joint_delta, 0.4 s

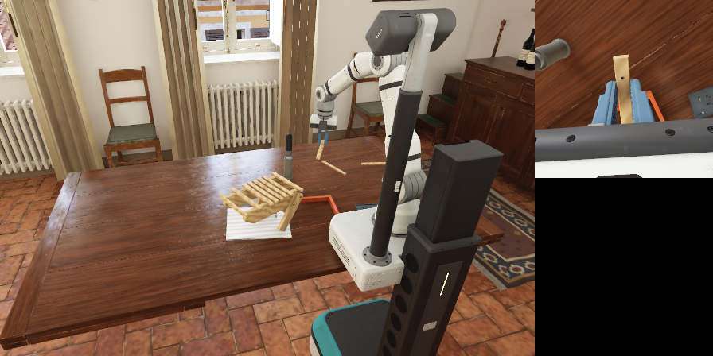R joints -11 18 109 -2 52 42, 534 90 217, 3 -2 -100, -50 -87 0, 15. Torso joints 455. Base. Camera -794 689 874, 84 -22 -50, -25 -97 0

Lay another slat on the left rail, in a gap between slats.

R379496502498496450496 B500500500
